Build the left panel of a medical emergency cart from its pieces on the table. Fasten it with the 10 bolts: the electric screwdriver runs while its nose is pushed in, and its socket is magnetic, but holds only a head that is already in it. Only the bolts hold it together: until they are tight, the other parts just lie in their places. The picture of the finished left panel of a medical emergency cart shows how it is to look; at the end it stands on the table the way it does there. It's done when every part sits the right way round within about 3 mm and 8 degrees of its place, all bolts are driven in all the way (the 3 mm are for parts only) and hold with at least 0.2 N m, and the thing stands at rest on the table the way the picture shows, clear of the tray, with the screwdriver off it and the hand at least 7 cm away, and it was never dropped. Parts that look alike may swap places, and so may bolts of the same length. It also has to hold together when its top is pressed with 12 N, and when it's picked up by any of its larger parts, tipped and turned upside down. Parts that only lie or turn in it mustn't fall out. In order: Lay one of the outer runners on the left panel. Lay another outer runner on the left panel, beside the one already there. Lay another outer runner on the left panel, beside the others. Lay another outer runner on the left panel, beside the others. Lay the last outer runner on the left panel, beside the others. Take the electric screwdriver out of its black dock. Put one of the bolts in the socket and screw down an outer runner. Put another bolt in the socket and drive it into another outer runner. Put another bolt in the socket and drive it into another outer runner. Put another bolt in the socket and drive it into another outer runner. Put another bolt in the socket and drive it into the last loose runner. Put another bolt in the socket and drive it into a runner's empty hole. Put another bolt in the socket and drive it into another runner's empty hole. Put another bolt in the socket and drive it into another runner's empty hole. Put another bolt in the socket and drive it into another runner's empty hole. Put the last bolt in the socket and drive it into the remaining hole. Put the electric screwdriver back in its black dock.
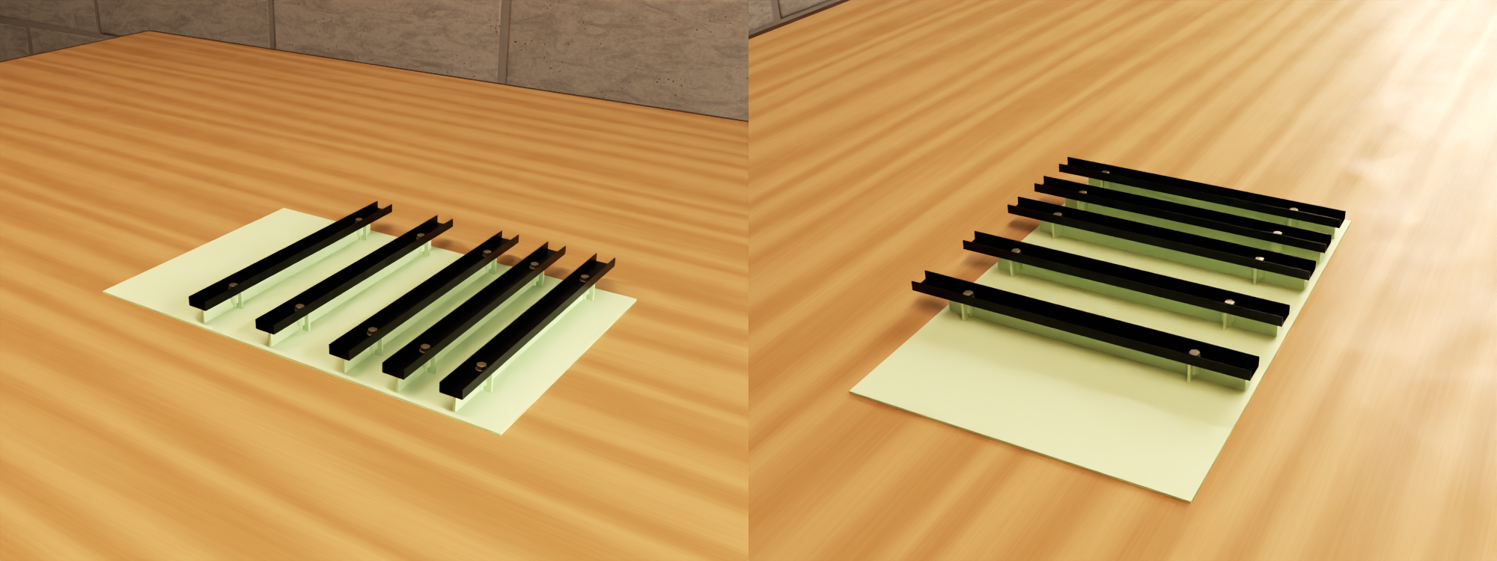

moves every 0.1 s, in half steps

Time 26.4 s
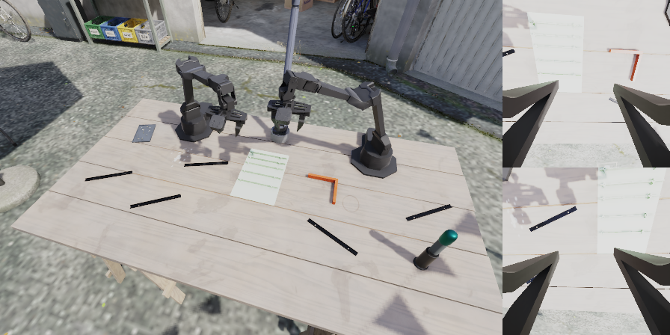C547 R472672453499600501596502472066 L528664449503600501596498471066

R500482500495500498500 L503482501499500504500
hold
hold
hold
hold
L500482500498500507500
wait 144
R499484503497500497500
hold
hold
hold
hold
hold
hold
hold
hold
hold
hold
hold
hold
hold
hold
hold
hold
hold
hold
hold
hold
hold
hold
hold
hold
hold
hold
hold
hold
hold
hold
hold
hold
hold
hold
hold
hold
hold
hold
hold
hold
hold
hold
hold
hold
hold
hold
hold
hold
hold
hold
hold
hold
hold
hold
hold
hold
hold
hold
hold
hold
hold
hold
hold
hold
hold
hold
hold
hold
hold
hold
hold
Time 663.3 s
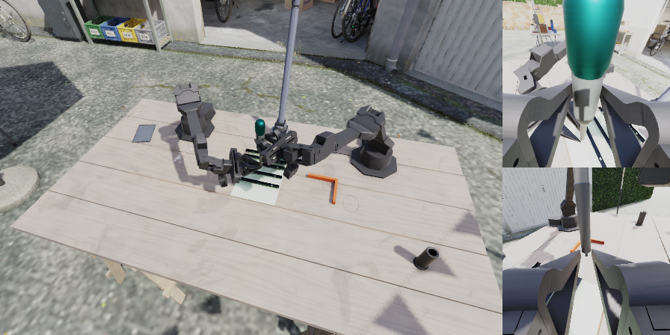C547 R502685422596525508509500400013 L499653425429526566568498573029

hold
R496456501
R489456500 L511444513
R479458501494502496500
R466468501496504501500 L512444515
R459482504500506511500 L512444517
R464502519505510526500 L510444518496500512500
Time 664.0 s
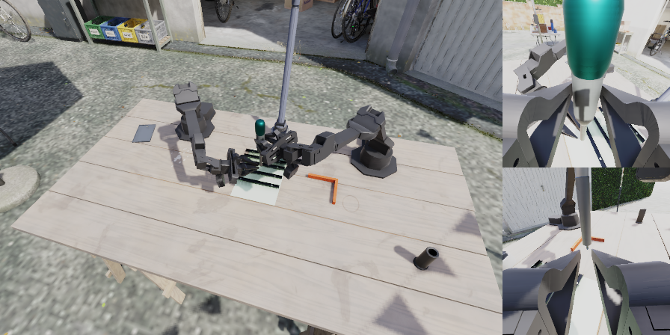C547 R499686422596527508508502400013 L499653425430526566568498573029

R473522537511516543496 L510442524
R480544558511524557500 L509440537497502516500
R483560572511530568500 L505442557498504518500
R478572577503534569500 L503448588500506519500
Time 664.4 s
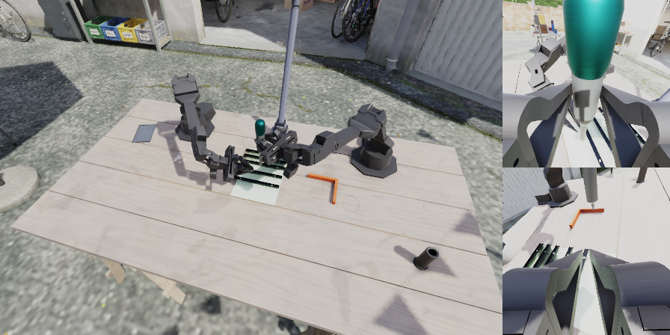C547 R494698428584553501493513401008 L499654426429525566568498574029

R467576575493534566500 L501456614503508520500
R457574564484530558500 L508466633503508520500
R454568550480524547500 L518476642504506518500
R461562539482516534500 L524488638503504516500
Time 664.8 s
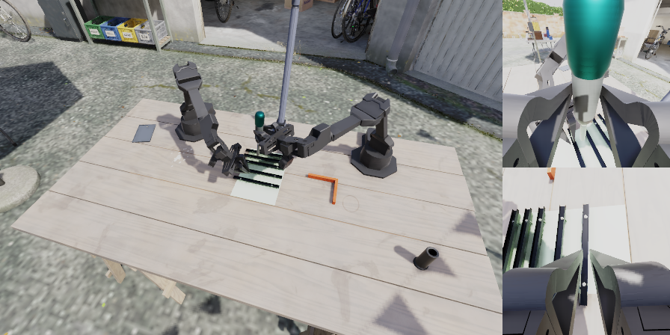C547 R489714439560579488472507404008 L498657443430520569570500571029

R470558529485510524500 L524498631
R482538517 L510518619501502508500
R494518506491502505500 L493534613501500504500
L477540610499500503500
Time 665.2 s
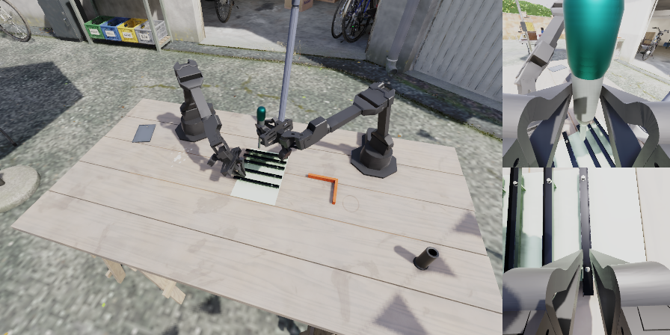C547 R485724443550585482468499405008 L499666462432520570571499570029

L467536611
R504490501 L463534612498500505500
L460542609496500501500
L465550599496500499500
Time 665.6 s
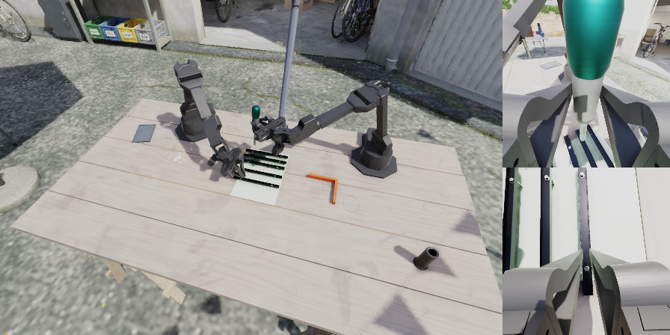C547 R484725443549585481467498405008 L494676479432522570572500570029

L471550586496500499500
L481540566496500501500
L487530549
L491512529
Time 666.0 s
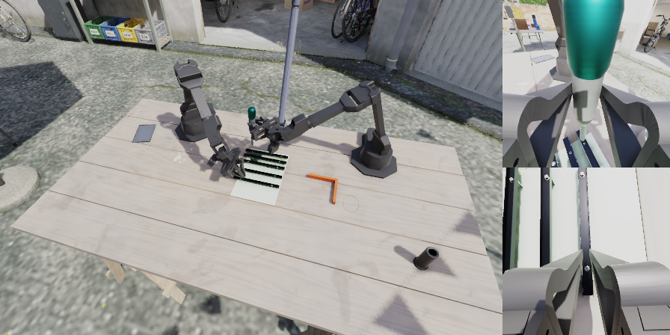C547 R484725443549585481467498405008 L491687491433526570572501569029

L495500517501498504500
L496488508
hold
hold
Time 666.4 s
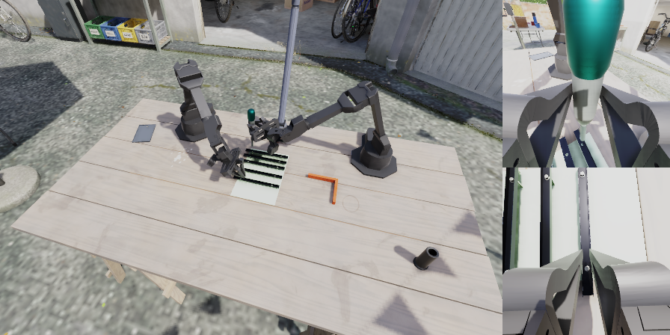C547 R484725443549585481467498405008 L490691493433527569572500570029

hold
hold
hold
hold
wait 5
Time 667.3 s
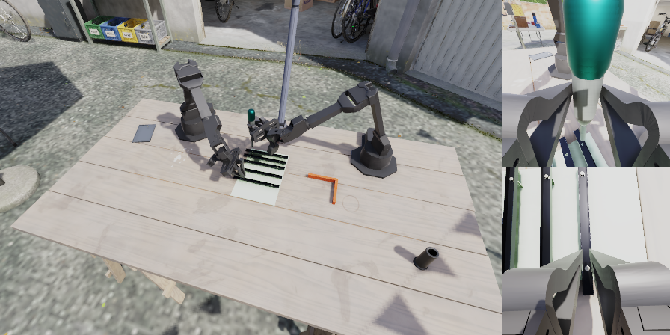C547 R484725443549585481467498405008 L490691493433527569572500570029

hold
hold
hold
hold
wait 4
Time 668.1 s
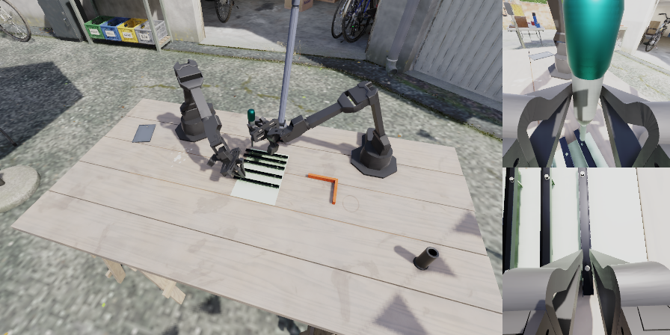C547 R484725443549585481467498405008 L490691493433527569572500570029

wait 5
L497474503
R506490498 L498474501
R506492498 L497476499
R506498498 L499484498
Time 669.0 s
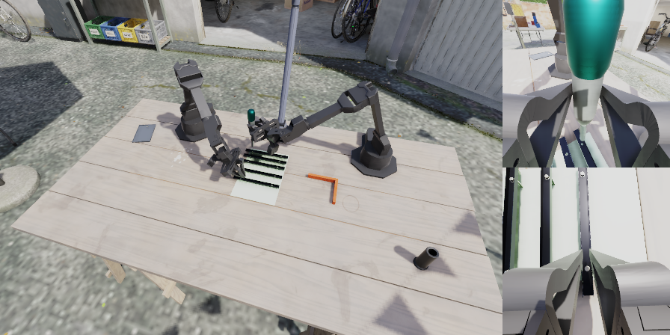C547 R484725443549585481468498405008 L490691493433527569572500570029

R506502500 L499494496
R504506501498498501500 L499500496
R505506502 L499504496
R504504505501498502500 L496502495
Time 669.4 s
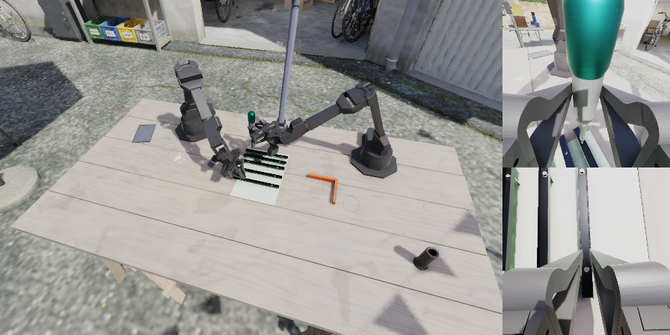C547 R484727443549585481468498405008 L490694493433527569572500569029

R503502508 L496498495
L496492495
hold
L497480497
